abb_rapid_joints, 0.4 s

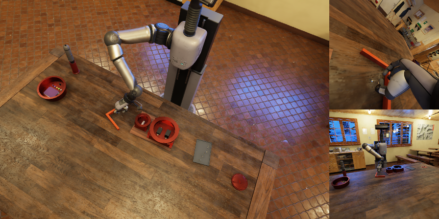R joints 104 41 43 114 46 73 -48, 480 -183 39, 3 -2 -100, 73 -68 4, 5, tips 15 27 91, 15 52 92, 5 36 62, -8 34 55. Torso joints 753. Base. Camera 977 258 1168, -50 -17 -85, -47 88 10
MoveAbsJ [103.7,40.6,42.7,113.9,46.4,72.6,-47.6], vmax, fine, tool0;
g_MoveTo 4.9;
Set_thumb [14.8,26.8,90.8];
Set_index [15.2,52.2,91.5];
Set_middle [5.1,36.4,62.0];
Set_ring [-8.2,33.7,55.1];
Set_torso [753.3];
Set_base [0.0,0.0,0.0];

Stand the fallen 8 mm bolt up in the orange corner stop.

MoveAbsJ [101.2,38.7,42.2,111.4,45.5,71.4,-46.7], vmax, fine, tool0;
g_MoveTo 4.3;
Set_thumb [14.9,27.4,90.0];
Set_index [15.4,52.1,91.8];
Set_middle [4.9,36.6,61.9];
Set_ring [-8.2,33.7,55.3];
